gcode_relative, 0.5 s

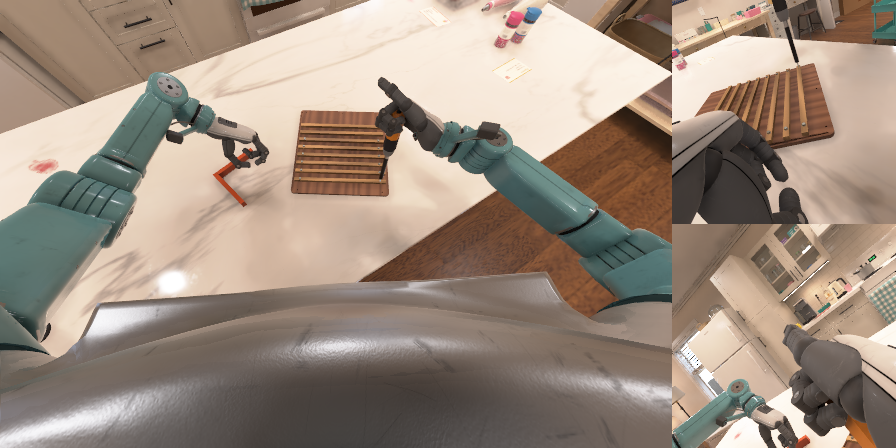R 451 -85 229, -26 97 -6, 95 26 15, 0, tips 55 100 78, 22 40 58, 5 35 59. L 522 192 45, -36 -12 -93, -26 96 -2, 3, tips 18 -34 106, 19 -60 108, 6 -43 74. Base. Head -4 68. Camera 136 -4 549, 37 -3 -93, -7 -100 0

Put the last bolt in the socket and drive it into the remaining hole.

T1 G91 G1 X0.1 Y0.2 Z-4.2
T2 G91 G1 X0.0 Y0.0 Z0.0 A0.0 B0.0 C0.0 S2.3
